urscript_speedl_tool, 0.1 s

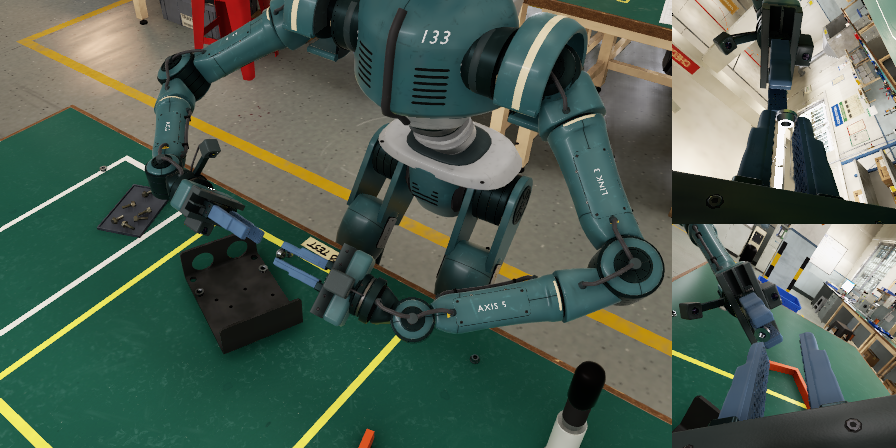R -142 662 748, 73 0 -68, -48 -71 -52, 26. L -83 677 710, -88 -20 44, -46 62 -64, 16. Base. Camera 867, -1 65 76, 100 1 0

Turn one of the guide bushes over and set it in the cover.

speedl(in_tool([0.000, 0.000, 0.000, 0.00, 0.00, 0.00]), a=5) # right
rq_move(194) # right
speedl(in_tool([-0.038, 0.006, 0.063, 0.12, -0.48, -0.40]), a=5) # left
rq_move(255) # left
set_base([0.000, 0.000, 0.00])
